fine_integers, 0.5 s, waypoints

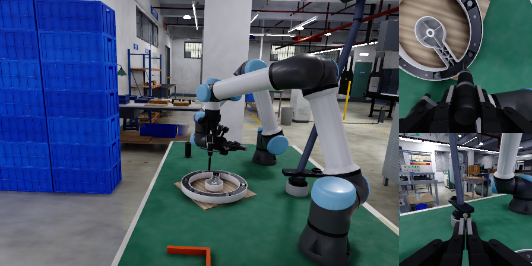R 255 -122 175, -87 50 0, 50 87 0, 2. L 417 -127 219, 1 -1 -100, 77 -64 1, 29. Camera 462 1150 542, 1 -97 -23, -100 -2 3
25509,-12183,17480,-4102,-15353,-4042,190,41659,-12711,21897,28338,13321,93,2916

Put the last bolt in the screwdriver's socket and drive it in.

25508,-12185,17477,-4105,-15353,-4040,0,41608,-12642,21198,28391,13351,9,14
